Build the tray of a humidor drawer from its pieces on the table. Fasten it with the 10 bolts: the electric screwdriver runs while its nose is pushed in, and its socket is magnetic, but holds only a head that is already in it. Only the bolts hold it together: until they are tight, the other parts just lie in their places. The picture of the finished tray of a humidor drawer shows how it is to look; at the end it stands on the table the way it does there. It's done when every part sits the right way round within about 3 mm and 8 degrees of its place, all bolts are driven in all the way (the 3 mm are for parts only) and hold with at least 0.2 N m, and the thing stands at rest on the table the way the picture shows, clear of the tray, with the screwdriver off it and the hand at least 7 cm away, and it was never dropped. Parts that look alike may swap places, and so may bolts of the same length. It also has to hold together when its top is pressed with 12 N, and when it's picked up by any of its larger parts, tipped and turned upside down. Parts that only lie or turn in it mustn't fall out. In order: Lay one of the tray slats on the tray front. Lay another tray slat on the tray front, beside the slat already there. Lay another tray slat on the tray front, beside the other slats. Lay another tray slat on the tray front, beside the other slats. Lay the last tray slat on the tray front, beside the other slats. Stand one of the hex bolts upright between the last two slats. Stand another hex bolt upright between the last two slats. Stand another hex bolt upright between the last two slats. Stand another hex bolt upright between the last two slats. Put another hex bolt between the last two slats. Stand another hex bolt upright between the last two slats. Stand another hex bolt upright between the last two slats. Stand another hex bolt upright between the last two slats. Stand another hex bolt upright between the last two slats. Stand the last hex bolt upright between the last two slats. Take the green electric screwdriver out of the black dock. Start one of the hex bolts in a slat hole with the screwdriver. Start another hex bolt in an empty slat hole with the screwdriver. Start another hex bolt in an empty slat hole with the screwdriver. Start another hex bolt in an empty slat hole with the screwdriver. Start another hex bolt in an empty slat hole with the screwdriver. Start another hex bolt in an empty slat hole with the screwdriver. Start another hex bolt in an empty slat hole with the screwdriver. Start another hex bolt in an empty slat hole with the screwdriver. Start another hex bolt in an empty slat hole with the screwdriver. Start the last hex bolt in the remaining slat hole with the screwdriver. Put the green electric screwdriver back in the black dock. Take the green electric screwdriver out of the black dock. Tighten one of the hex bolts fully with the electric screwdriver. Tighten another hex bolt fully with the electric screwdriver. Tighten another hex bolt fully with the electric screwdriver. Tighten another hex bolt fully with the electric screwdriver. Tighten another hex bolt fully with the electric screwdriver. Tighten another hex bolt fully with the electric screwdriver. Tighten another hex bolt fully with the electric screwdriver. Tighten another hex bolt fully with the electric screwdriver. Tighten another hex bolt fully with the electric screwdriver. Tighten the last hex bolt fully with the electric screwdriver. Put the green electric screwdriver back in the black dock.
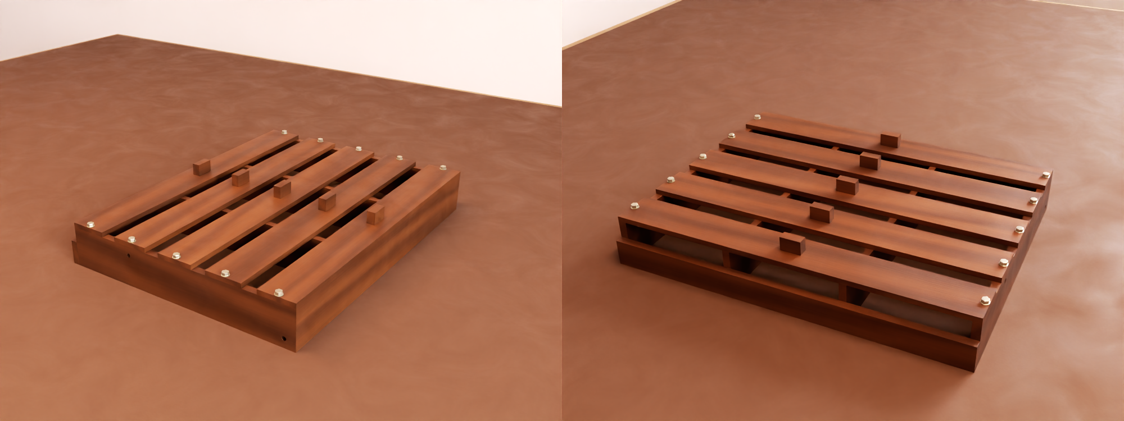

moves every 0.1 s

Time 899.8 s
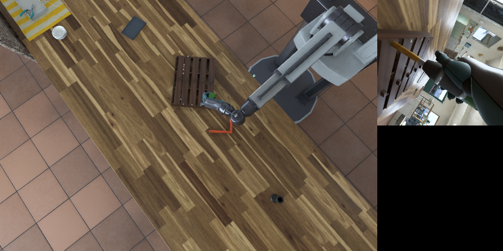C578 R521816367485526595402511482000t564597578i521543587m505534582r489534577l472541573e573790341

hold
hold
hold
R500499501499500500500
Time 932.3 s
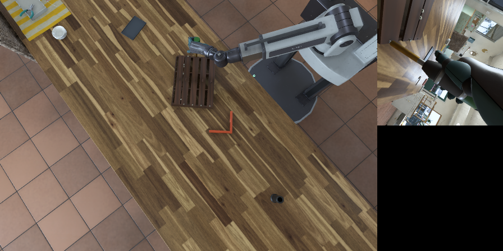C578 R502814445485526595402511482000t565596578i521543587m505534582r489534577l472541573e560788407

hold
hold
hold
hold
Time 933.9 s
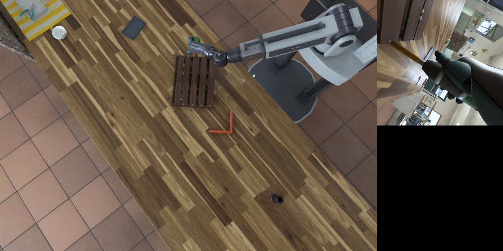C578 R502814445485526595402511482000t565596578i521543587m505534582r489534577l472541573e560788407

R500501499
R500502499
R500502499
hold
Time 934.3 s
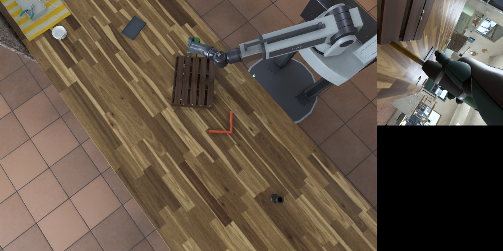C578 R502815445485526595402511482000t565596578i521543587m505534582r489534577l472541573e560789406

R500500499
hold
hold
hold
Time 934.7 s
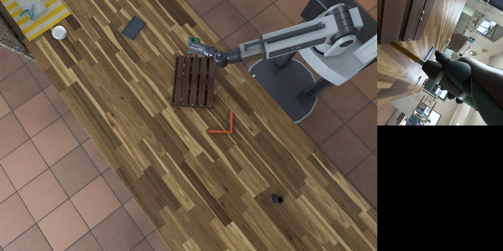C578 R502816445485526596402511482000t565596578i521543587m505534582r489534577l472541573e560789406

hold
hold
hold
hold
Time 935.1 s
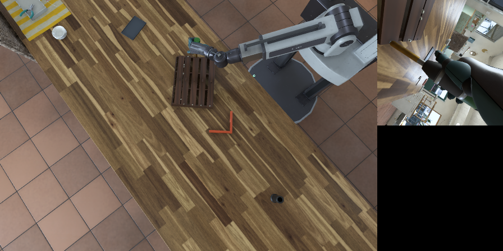C578 R502816445485526595402511482000t565596578i521543587m505534582r489534577l472541573e560789406

hold
hold
hold
hold
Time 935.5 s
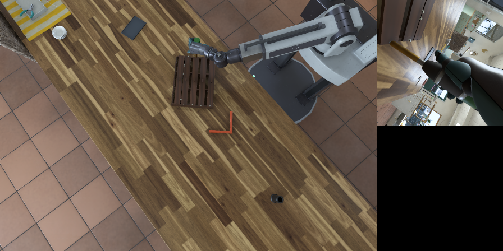C578 R502816445485526595402511482000t565596578i521543587m505534582r489534577l472541573e560789406

hold
hold
hold
hold
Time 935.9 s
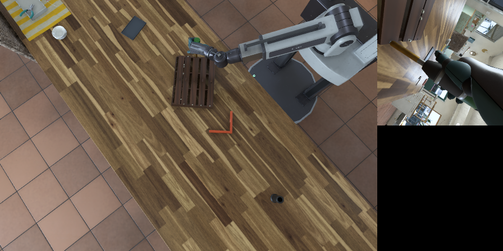C578 R502816445485526595402511482000t565596578i521543587m505534582r489534577l472541573e560789406

hold
hold
hold
hold
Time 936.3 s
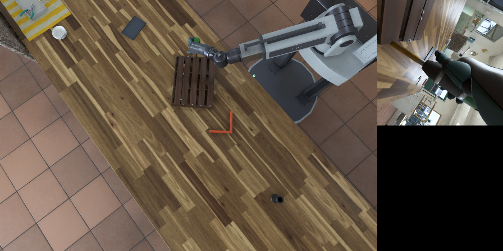C578 R502816445485526595402511482000t565596578i521543587m505534582r489534577l472541573e560789406

hold
hold
hold
hold
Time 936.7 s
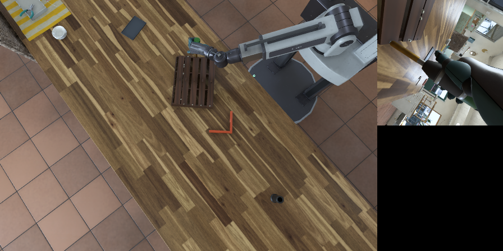C578 R502816445485526595402511482000t565596578i521543587m505534582r489534577l472541573e560789406

hold
hold
hold
hold
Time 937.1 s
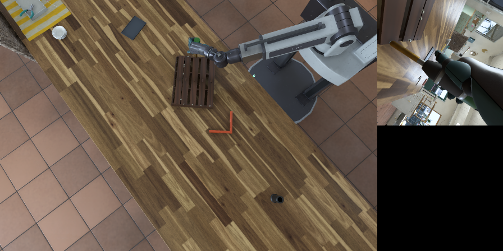C578 R502816445485526595402511482000t565596578i521543587m505534582r489534577l472541573e560789406

hold
hold
hold
R501501499
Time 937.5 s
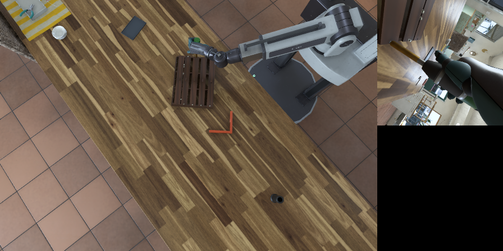C578 R502816445485526595402511482000t565596578i521543587m505534582r489534577l472541573e560789406

R503502498
R502503498
R500505499
R500505500
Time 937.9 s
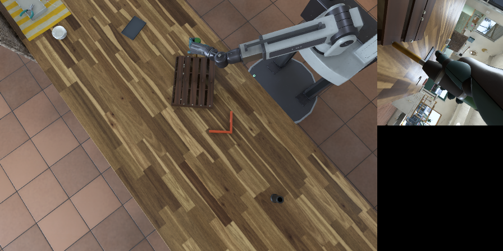C578 R503816445485526595402510482000t564597578i521543588m505534582r489534577l472541573e560790406

hold
R499502500
R498502499
hold
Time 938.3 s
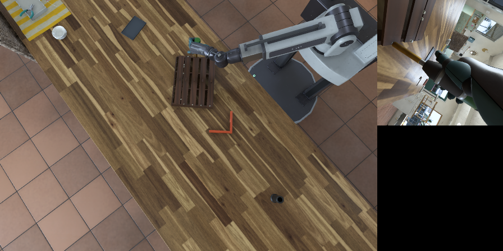C578 R503817445485527595402510482000t564597578i521543587m505534582r489534577l472541573e560790407

R500503497
hold
R501502498
R501502499
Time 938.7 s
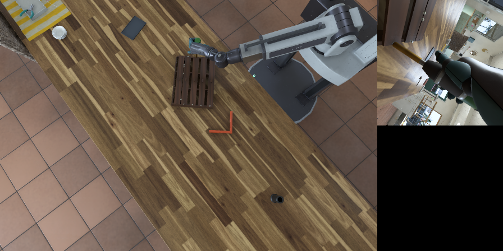C578 R503817445485526595402510482000t564597578i521543588m505534582r489534577l472541573e560790406

R500502500
hold
R499502498
hold
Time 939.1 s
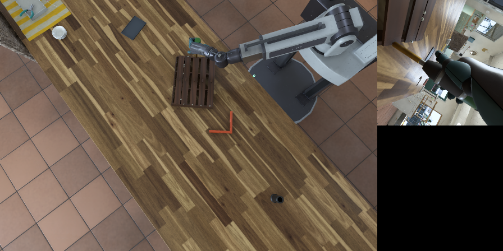C578 R503817445486527595402510482000t564597578i521543588m505534582r489534577l472541573e560790407

hold
hold
hold
R500500498
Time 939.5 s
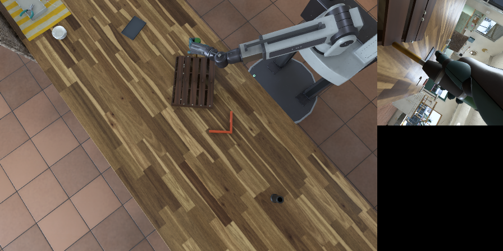C578 R503817445485526595402510482000t564597578i521543588m505534582r489534577l472541573e560790406

R501499498
R501498498
R501498498
R500498498
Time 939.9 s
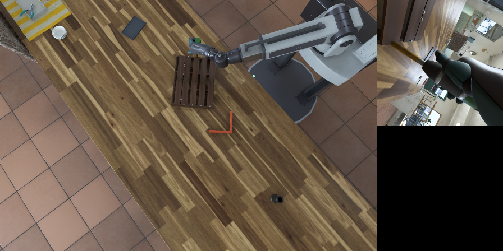C578 R503816444485526595402510482000t565596578i521543588m505534582r489534577l472541573e561789406

R500498498
hold
hold
hold
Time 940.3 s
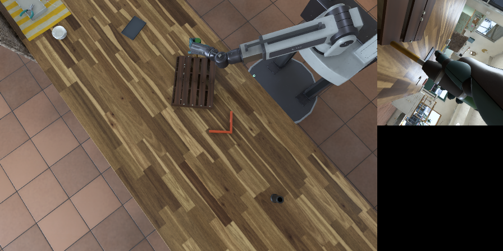C578 R503816444485526596402511482000t565596578i521543587m505534582r489534577l472541573e561789406

hold
hold
hold
hold
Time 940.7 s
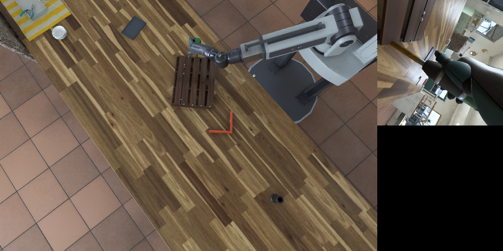C578 R503816444485526596402511482000t565596578i521543587m505534582r489534577l472541573e561789406

hold
hold
hold
hold
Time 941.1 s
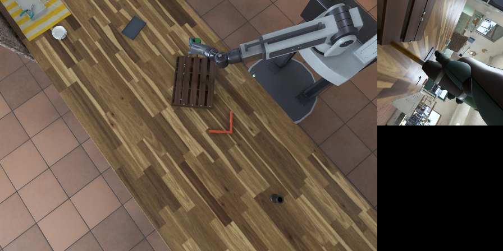C578 R503816444485526596402511482000t565596578i521543587m505534582r489534577l472541573e561789406

hold
hold
hold
hold
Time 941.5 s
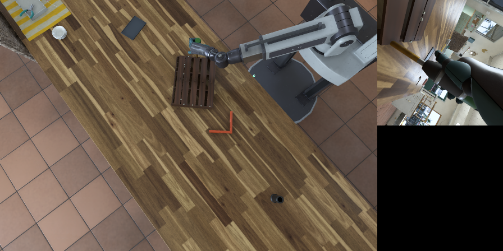C578 R503816444485526596402511482000t565596578i521543587m505534582r489534577l472541573e561789406

hold
hold
hold
hold
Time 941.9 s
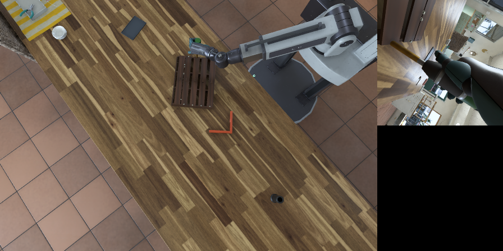C578 R503816444485526596402511482000t565596578i521543587m505534582r489534577l472541573e561789406

hold
hold
hold
hold
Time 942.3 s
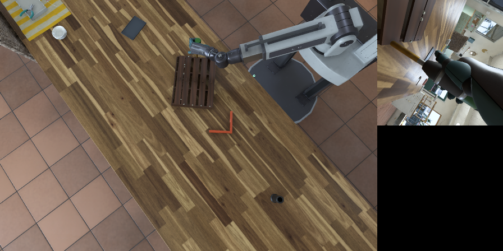C578 R503816444485526596402511482000t565596578i521543587m505534582r489534577l472541573e561789406

hold
hold
R498499498500500499500
R496499497502500497500
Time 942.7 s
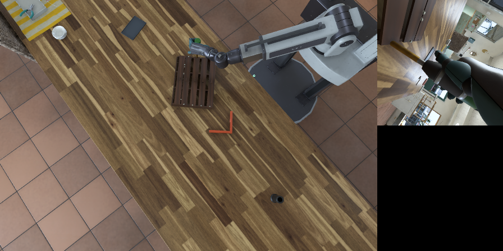C578 R503816444486525596402512482000t565596578i521543587m505534582r489534577l472541573e561789406

R493499494504500494500
R491498492506500491500
R488498491507500489500
R487499490508500488500
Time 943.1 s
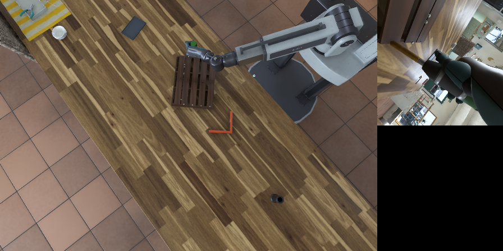C578 R499815441488517598405527484000t565596578i521543587m505534582r489534577l472541573e555789402

R487501490508500488500
R487501490509500488500
R488501491508500489500
R491502492506500491500
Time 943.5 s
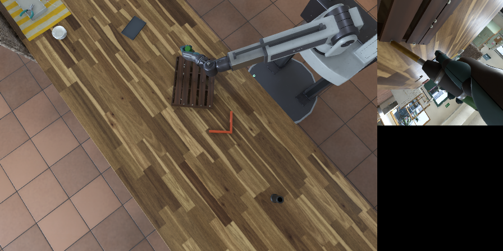C578 R494815437490505599411543489000t565597578i521543587m505534582r489534577l472541573e546791396

R494500494504500493500
R496497496502500496500
R499495499499500499500
R502496501497500502500
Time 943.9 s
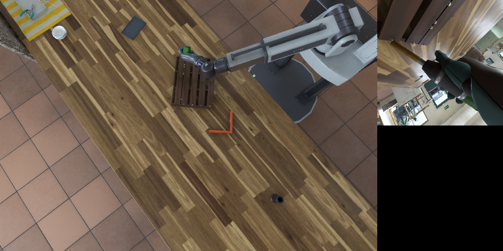C578 R493814436490504599412547490000t565597578i521543587m505534582r489534577l472541573e544790394

R504497503497500504500
R504497504496500505500
R506497505494500506500
R509497507492500509500
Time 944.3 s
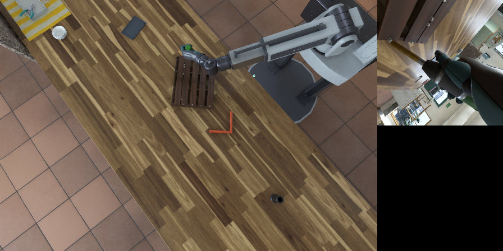C578 R495814438490510599409539487000t565597578i521543587m505534582r489534577l472541573e547789397

R512496509490500511500
R513496511489500513500
R512496510490500512500
R510497508491500510500
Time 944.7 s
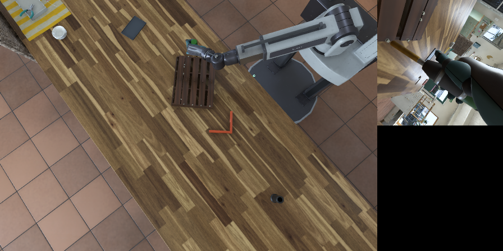C578 R500813442487522597403519483000t565597578i521543587m505534582r489534577l472541573e556786403

R507497506494500508500
R505498504496500505500
R503499502497500503500
hold
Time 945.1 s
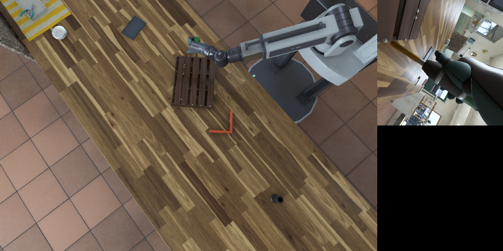C578 R502812444485526595402511482000t565597578i521543587m505534582r489534577l472541573e560786406

hold
hold
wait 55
R498498498500502500500
R495496496500504500500
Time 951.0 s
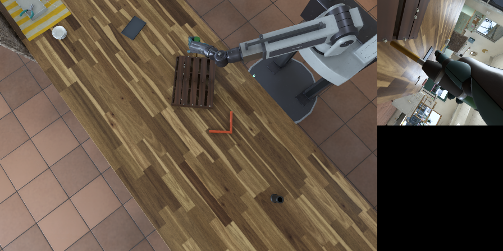C578 R502812444486526596402511483000t565597578i521543587m505534582r489534577l472541573e560786405

R492496493499507499500
R489496491499510499500
R485495488500513500500
R483495486500514500500
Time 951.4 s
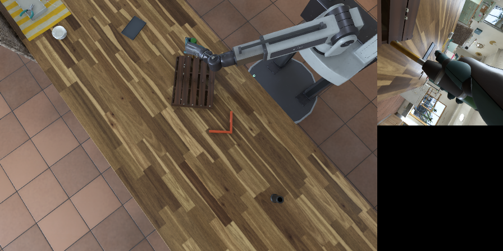C578 R498810440500526596401512496000t565596578i521543587m505534582r489534577l472541573e549785399

R482496485500515500500
R483498485500516500500
R485500486499514500500
R488503489499510500500
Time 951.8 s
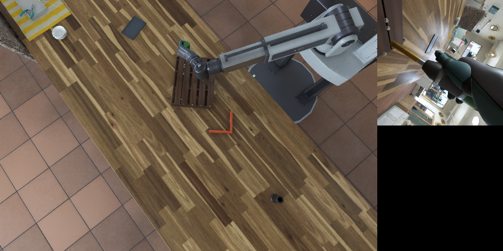C578 R492810435520526594402512518000t565596578i521543587m505534582r489534577l472541573e533785389

R493506494500506500500
R497510497
R500507499
hold
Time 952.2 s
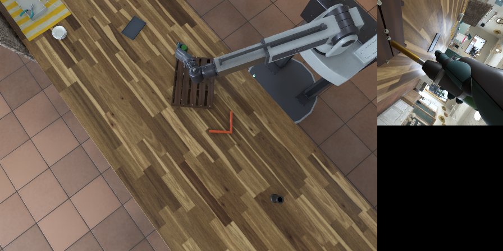C578 R491813433525526593403512523000t565596578i521543587m505534582r489534577l472541573e528788387

R500500500499500500500
hold
R500499500
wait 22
R498500500500499500500
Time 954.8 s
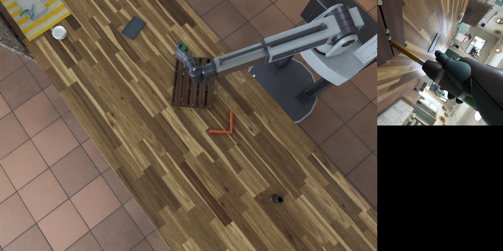C578 R491813433525526593403512523000t565596578i521543587m505534582r489534577l472541573e528788387

R496501500500497500500
R495502500499495500500
R496503500499494500500
R497503501
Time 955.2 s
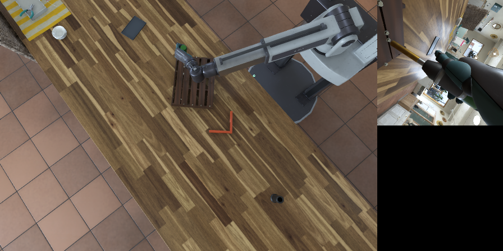C578 R489814433520526594402512517000t565596578i521543587m505534582r489534577l472541573e529788388

R499503501500498500500
R500503500
R500503499
R500502499
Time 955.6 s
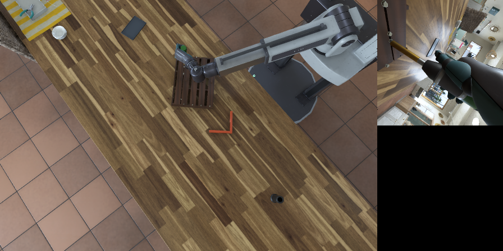C578 R489816434518526595402512516000t565596578i521543587m505534582r489534577l472541573e530790388

R500502499
hold
R499501499
hold
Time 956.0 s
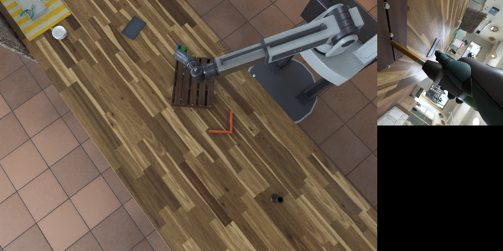C578 R489816433518526595402512516000t565597578i521543587m505534582r489534577l472541573e530790388

hold
hold
hold
hold
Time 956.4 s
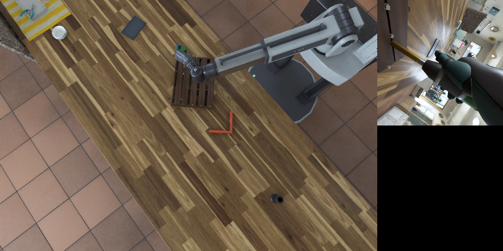C578 R488816433518526595402512516000t565596578i521543587m505534582r489534577l472541573e530791388

hold
hold
hold
hold
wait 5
